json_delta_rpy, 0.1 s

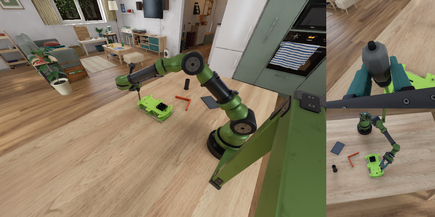R 593 86 200, 55 -68 -49, -78 -63 1, 36. Camera 37 439 553, 50 -54 -67, -73 -68 0

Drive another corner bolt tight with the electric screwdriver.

{"arm": {"grip": 0.00}}
